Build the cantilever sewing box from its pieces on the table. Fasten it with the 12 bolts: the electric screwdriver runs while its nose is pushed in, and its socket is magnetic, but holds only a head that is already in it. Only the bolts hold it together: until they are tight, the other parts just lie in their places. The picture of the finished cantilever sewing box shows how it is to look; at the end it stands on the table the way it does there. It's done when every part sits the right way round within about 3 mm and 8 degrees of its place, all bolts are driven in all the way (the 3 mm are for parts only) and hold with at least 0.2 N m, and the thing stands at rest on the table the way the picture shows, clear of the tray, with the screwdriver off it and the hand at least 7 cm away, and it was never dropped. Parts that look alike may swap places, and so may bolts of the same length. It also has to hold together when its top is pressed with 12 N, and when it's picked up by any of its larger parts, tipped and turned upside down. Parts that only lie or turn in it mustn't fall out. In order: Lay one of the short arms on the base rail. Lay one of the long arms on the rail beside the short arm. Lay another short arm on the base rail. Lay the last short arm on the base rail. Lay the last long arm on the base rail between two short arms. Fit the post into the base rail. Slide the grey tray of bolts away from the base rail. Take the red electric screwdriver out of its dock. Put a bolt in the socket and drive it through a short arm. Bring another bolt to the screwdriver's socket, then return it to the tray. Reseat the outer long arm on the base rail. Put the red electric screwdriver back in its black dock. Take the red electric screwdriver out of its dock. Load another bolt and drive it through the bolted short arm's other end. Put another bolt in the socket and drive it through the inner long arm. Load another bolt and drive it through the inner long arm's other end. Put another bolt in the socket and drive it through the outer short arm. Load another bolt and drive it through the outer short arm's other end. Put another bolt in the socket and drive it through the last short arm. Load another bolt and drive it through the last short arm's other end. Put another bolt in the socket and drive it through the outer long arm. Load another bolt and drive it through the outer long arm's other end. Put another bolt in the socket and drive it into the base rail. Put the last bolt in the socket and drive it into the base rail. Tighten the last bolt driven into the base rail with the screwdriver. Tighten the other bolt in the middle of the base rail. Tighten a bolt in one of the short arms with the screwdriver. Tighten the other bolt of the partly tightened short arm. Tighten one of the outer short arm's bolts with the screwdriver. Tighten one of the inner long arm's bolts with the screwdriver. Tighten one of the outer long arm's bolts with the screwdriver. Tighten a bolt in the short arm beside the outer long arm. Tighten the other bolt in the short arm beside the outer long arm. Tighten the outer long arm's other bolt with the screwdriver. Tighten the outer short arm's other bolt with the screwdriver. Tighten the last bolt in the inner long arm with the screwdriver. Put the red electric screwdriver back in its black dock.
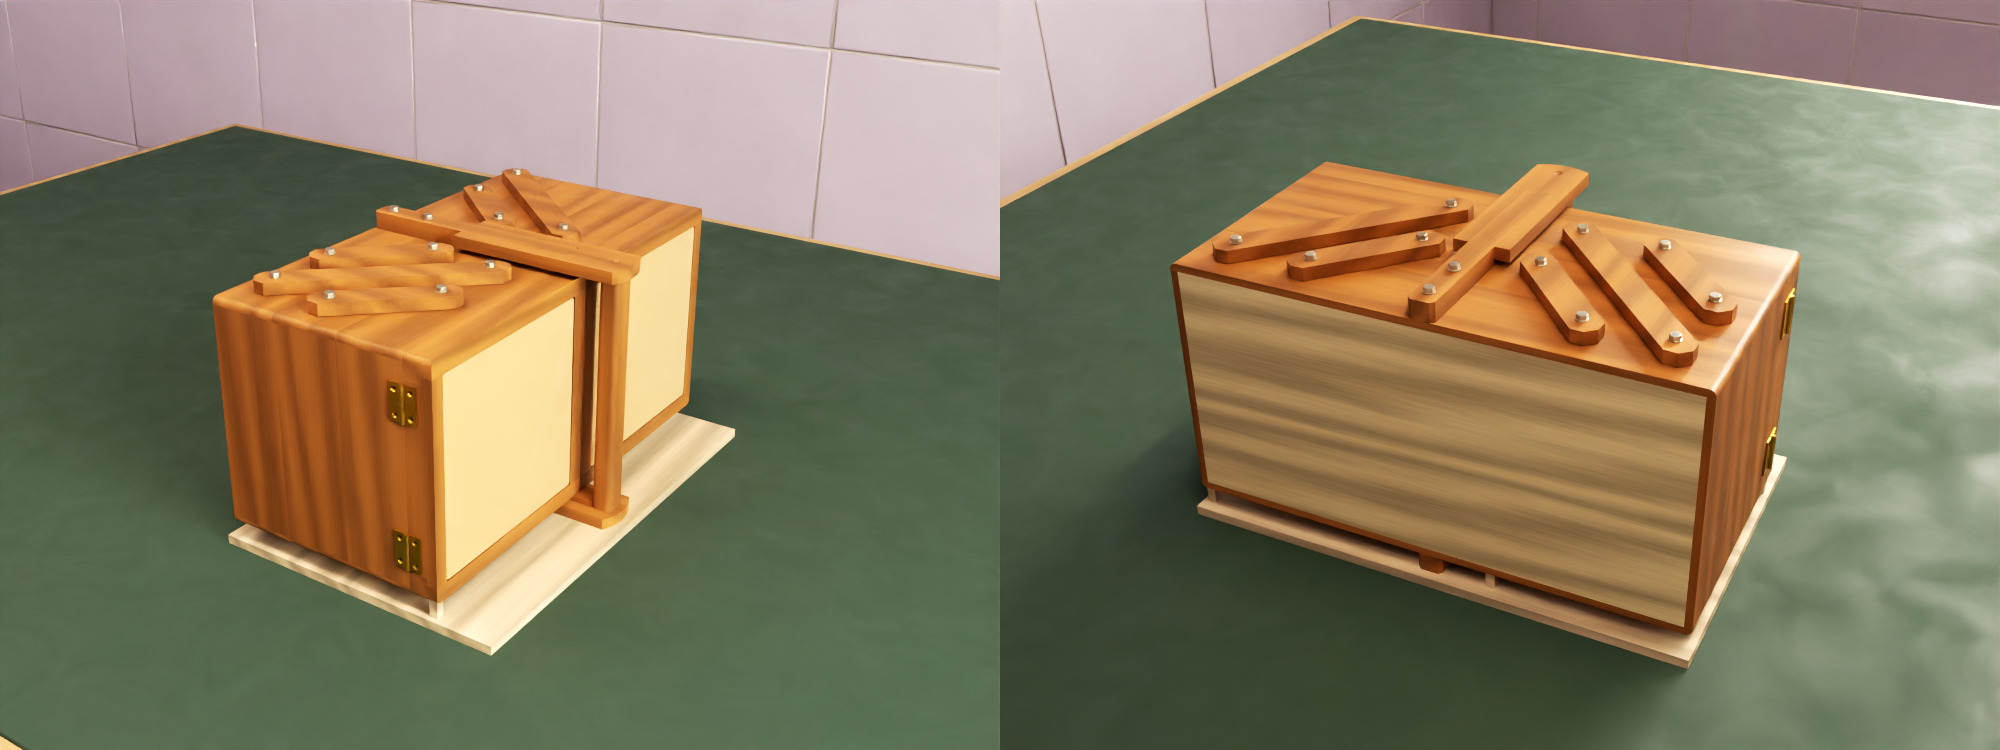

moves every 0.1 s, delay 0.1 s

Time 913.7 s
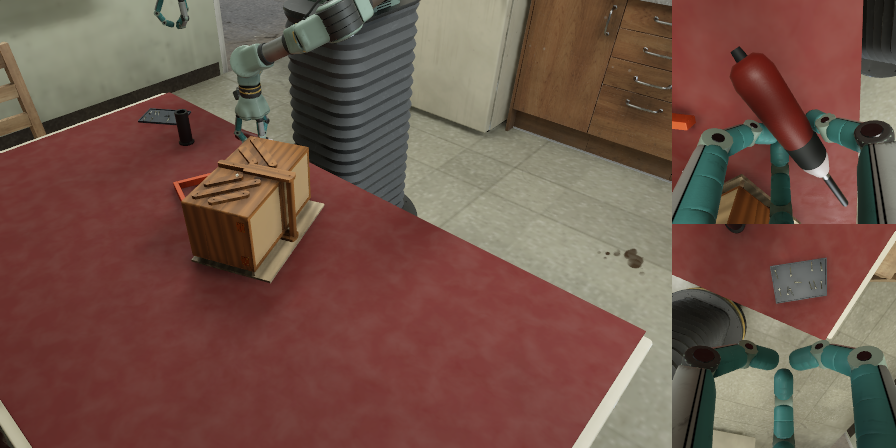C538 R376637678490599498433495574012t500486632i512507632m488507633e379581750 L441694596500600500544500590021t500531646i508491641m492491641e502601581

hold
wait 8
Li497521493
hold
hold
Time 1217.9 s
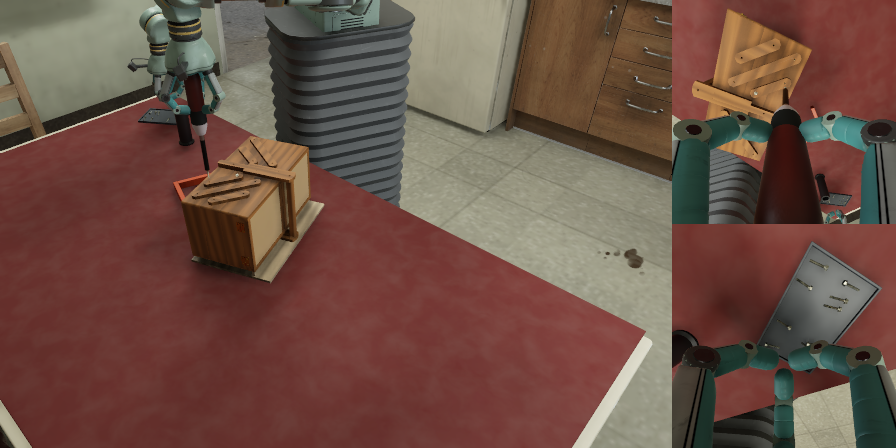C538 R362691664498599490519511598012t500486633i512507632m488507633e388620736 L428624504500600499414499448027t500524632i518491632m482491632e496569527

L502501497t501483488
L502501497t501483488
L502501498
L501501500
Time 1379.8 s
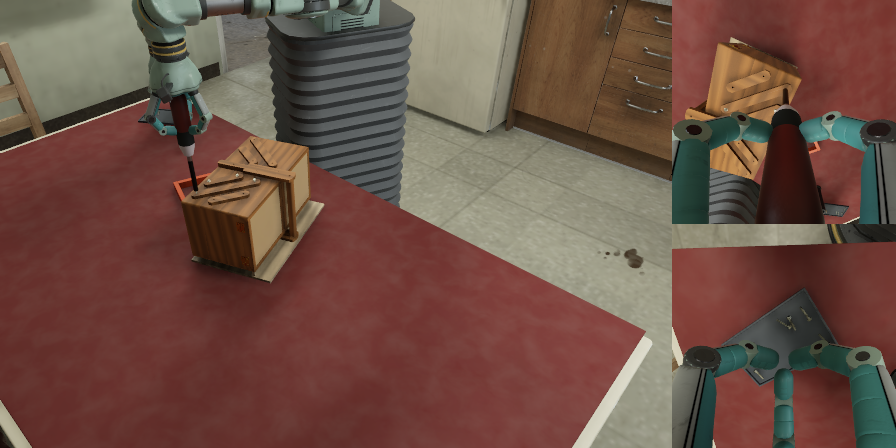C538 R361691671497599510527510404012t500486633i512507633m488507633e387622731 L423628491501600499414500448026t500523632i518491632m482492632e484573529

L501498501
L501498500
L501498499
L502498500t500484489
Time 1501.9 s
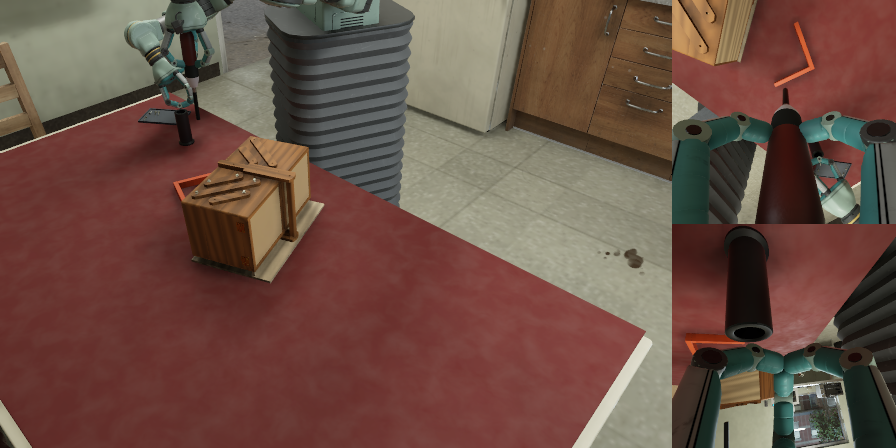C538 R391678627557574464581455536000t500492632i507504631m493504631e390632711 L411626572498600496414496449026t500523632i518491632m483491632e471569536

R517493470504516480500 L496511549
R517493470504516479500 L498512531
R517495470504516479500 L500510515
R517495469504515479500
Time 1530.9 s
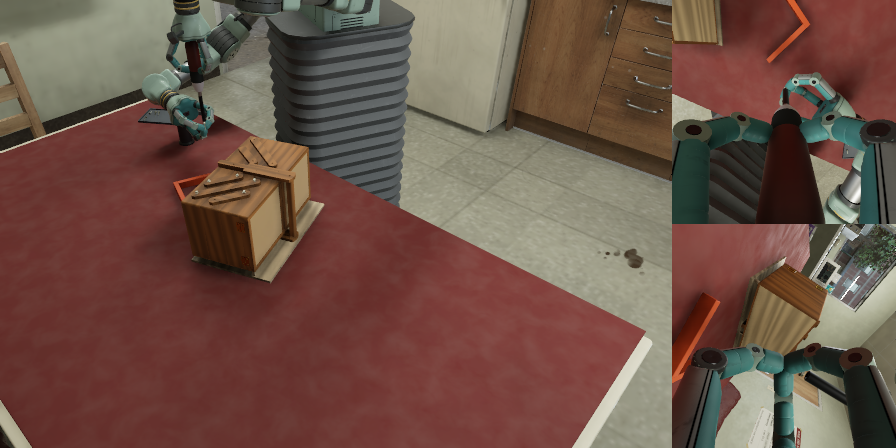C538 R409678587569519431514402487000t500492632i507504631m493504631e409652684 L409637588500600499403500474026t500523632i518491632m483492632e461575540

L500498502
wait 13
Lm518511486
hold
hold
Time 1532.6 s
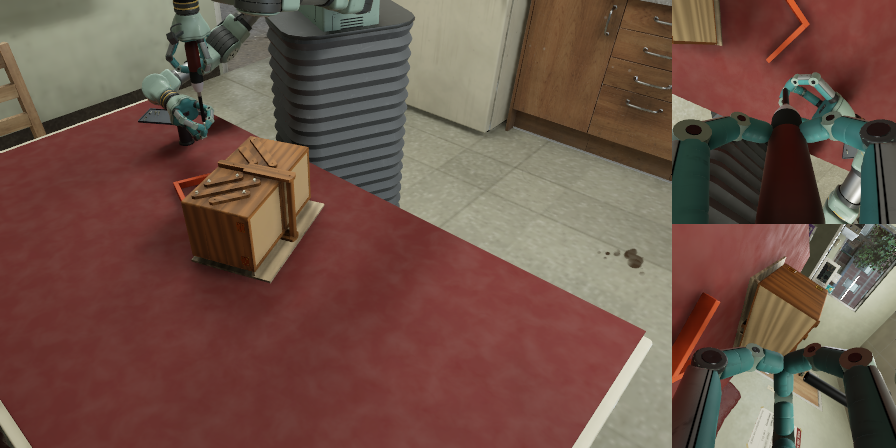C538 R409678587569519431514402487000t500492632i507504631m493504631e409652684 L409637588500600499403500474026t500523632i518491632m483492632e460575541

hold
hold
hold
hold
hold
hold
hold
hold
hold
hold
hold
hold
hold
hold
hold
hold
hold
hold
hold
hold
hold
hold
hold
hold
hold
hold
hold
Lm517512486
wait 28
Li483510487
hold
hold
hold
hold
hold
hold
L501498501
L501499501
hold
L502500501
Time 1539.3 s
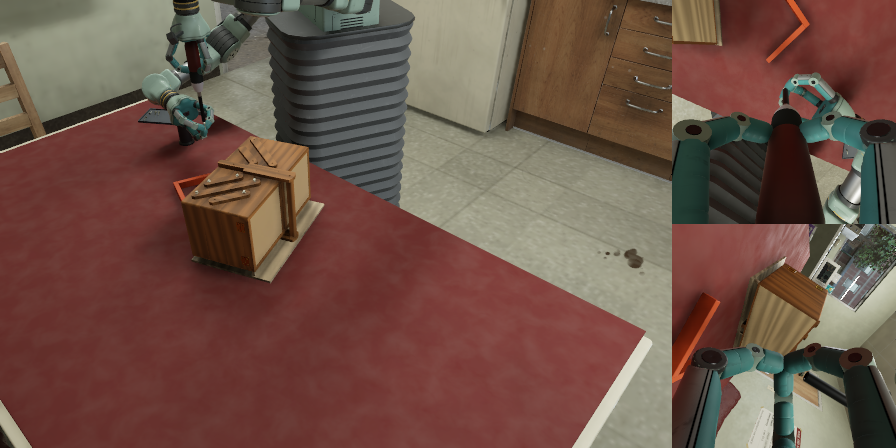C538 R409678587569519431514402487000t500492632i507504631m493504631e409652684 L409637588500600499403500474026t500523632i518491632m483492632e460575541

L501500501
hold
hold
L501499501
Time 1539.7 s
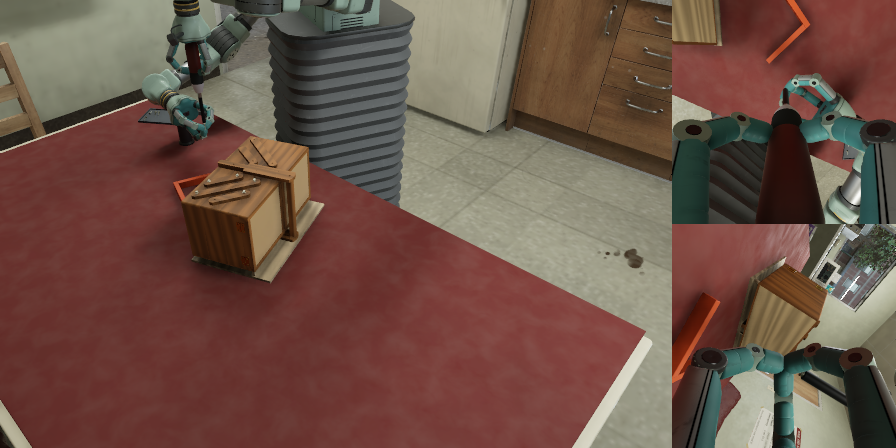C538 R409678587569519431514402487000t500492632i507504631m493504631e409652684 L409638588500600499403500474026t500523632i518491632m483492632e461575540

L501499501
hold
L501499501
L501499501
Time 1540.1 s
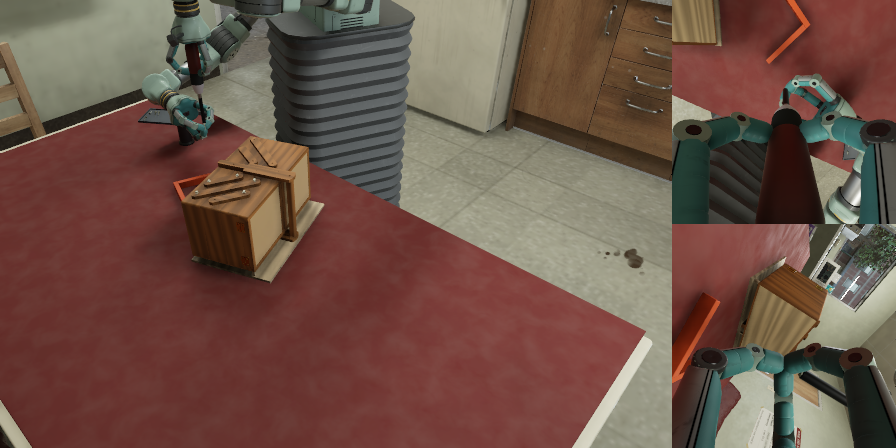C538 R409678587569519431514402487000t500492632i507504631m493504631e409652684 L409638588500600499403500474026t500523632i518491632m482492632e461575540

hold
L501497502
L501497502
hold
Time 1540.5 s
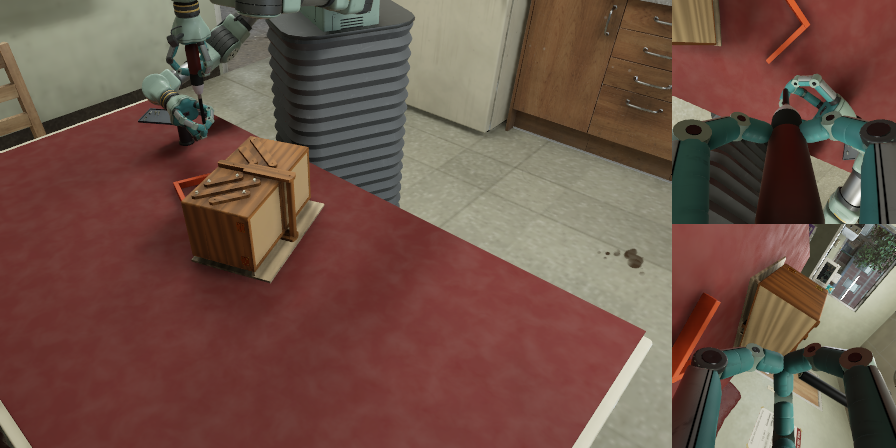C538 R409678587569519431514402486000t500492632i507504631m493504631e410652684 L409638587500600499403499474026t500523632i518491632m482492632e461576540

hold
Li483511487
hold
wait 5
L501499502
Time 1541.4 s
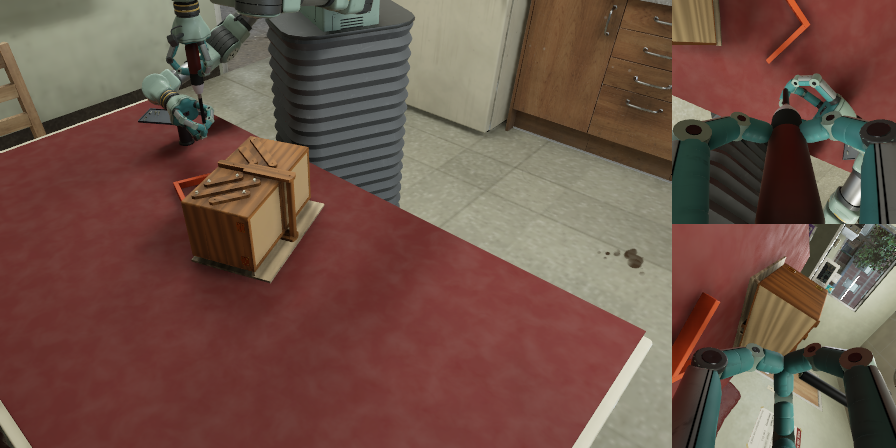C538 R409678587569519431514402487000t500492632i507504631m493504631e410652684 L409638588500600499403500474026t500523632i518491632m482492632e461575540

Lm518511486
hold
hold
L501498502
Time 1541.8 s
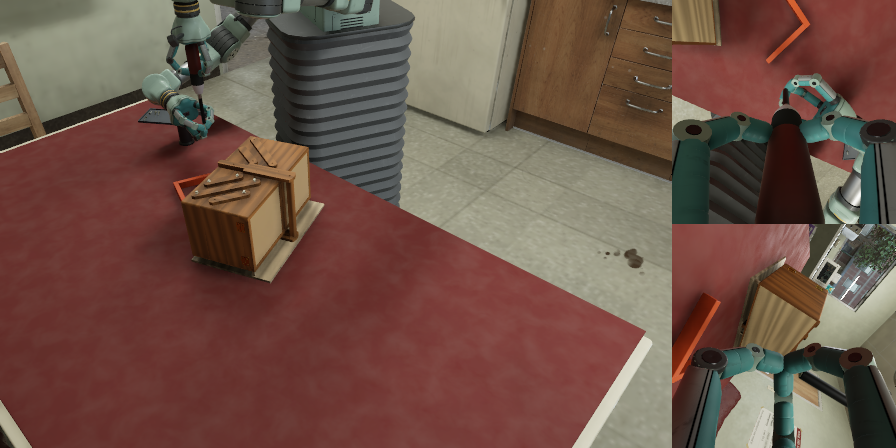C538 R409678587569519431514402486000t500492632i507503631m493504631e410652684 L409638588500600499403499474026t500523632i518491632m483491632e461576540

hold
hold
hold
hold
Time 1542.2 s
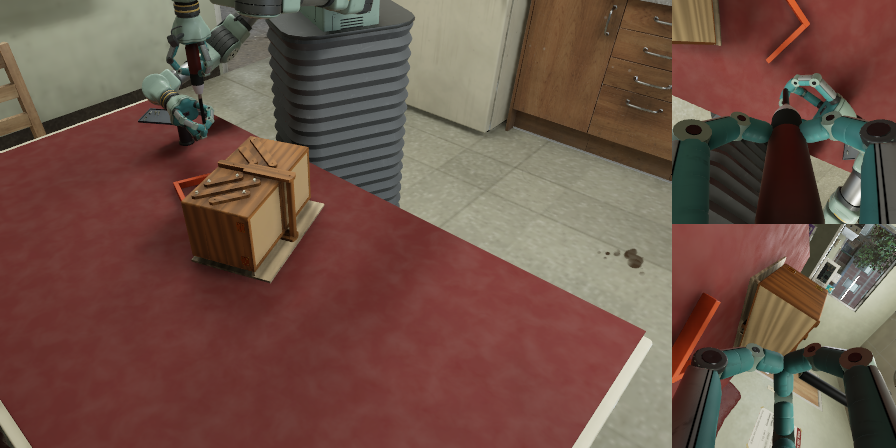C538 R409678587569519431514402487000t500492632i507503631m493504631e410652684 L409638588500600499403499474026t500523632i518491632m483491632e461576540

hold
hold
hold
hold
hold
hold
hold
hold
hold
hold
hold
hold
hold
hold
hold
hold
hold
hold
hold
hold
hold
hold
hold
hold
Lm517511486
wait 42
Rt500501499i498499499m502499499
R501499502t500499500i501501500m499501500
Rt500497500i503502501m497502501 Li483511486
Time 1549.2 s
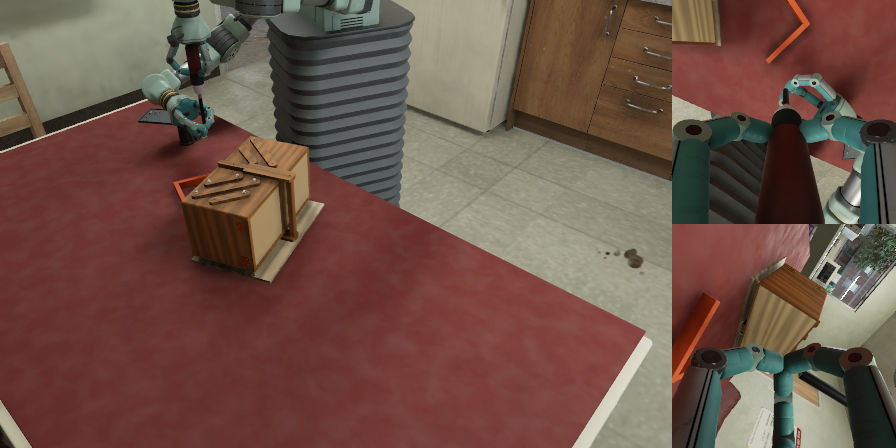C538 R409678587569519431514402487000t500492632i507503631m493504631e410652684 L409638588500600499403499474026t500523632i518491632m483492632e461576540

Rt500497501m497502502
L501497501
Rt500498501i502501501m498501501
Rm499501500 L501495501
Rt500499500 L501492501
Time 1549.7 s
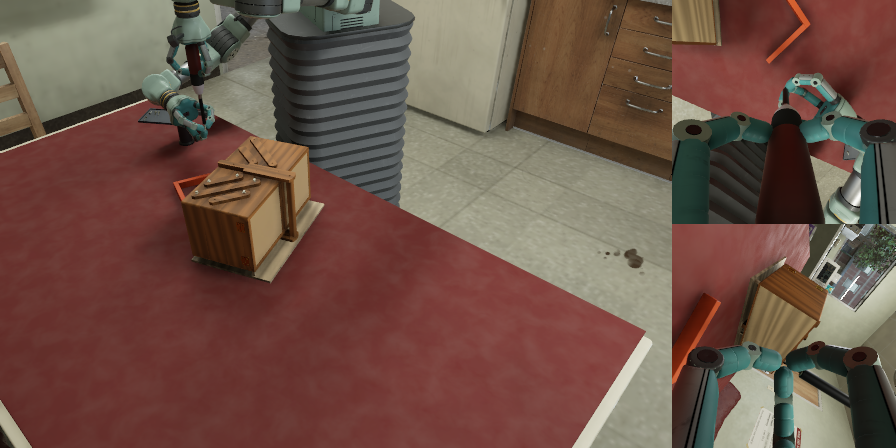C538 R409678587569519431514402487007t500488633i510505632m490505633e410652684 L409638588500600499403500474026t500523632i518491632m483491632e461576540

L501487502
L501482502
L500480502
L500480502
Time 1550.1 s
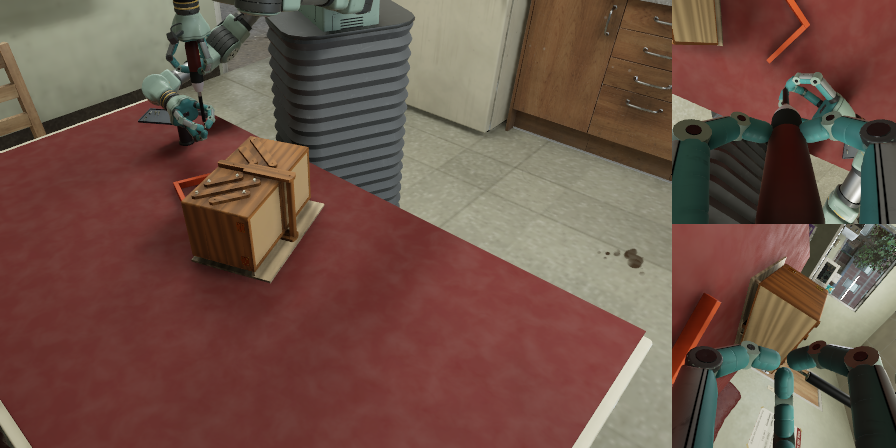C538 R409678587569519431514402487009t500487633i511506633m489506633e410652684 L409636588500600499403500474026t500523632i518491632m483491632e461574540

L500485502
hold
hold
hold
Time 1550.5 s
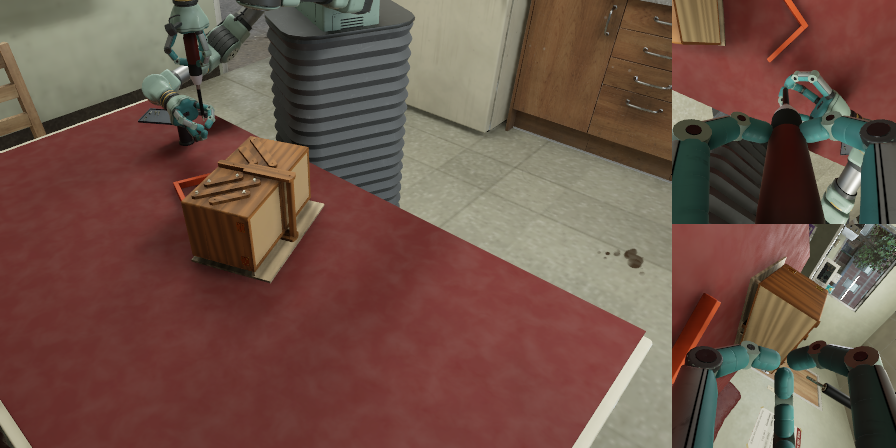C538 R409678587569519431514402487009t500487633i511506633m489506633e410652684 L409632588500600499403500474026t500523632i518491632m483491632e461572541

L501497501
hold
hold
hold
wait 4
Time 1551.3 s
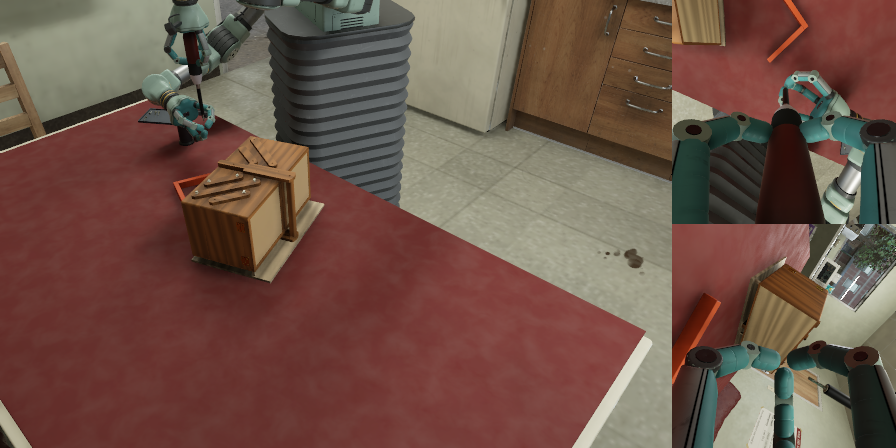C538 R409678587569519431514402487009t500487633i511506633m489506633e410652684 L409631588500600499403500474026t500523632i518491632m483492632e461571541

hold
hold
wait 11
R501498502
R498499506500500501500 L501494498
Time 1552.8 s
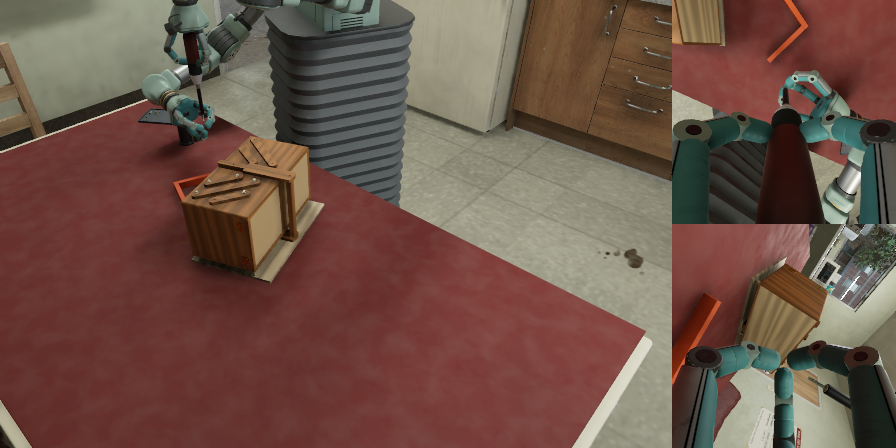C538 R409678587569519431514402487009t500487633i511506633m489506633e410652684 L409631588500600499403500474026t500523632i518491632m483492632e461571541

R494500511501499502500 L501489492
R489498521504498505500 L501485477499498501500
R486493530508496510500 L500485460499497501500
R483488538511494514500 L501486446499495501500
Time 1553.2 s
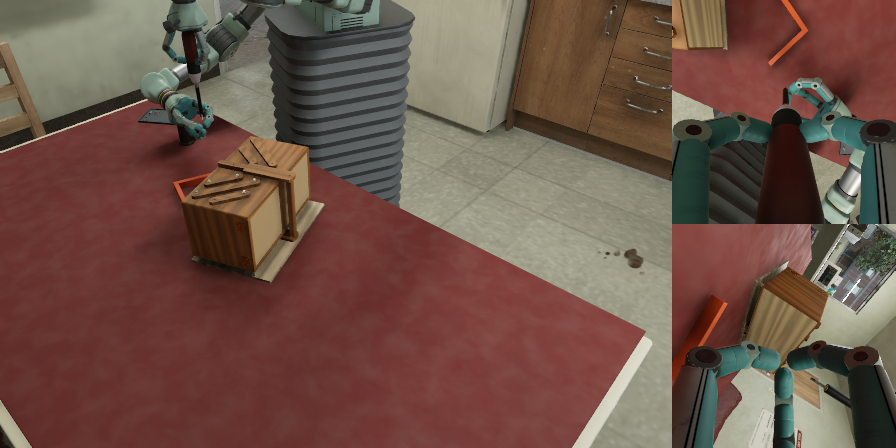C538 R407679590570522432517403485009t500487633i511506633m489506633e408652685 L409629584500600499404499473026t500523632i518491632m483492632e463570540

R483485541513492517500 L502486437499495502500
R482485543514492518500 L505486432498495501500
R482485543515492519500i500501500 L507485429498495501500
R481489545516493520500 L510485428498494501500
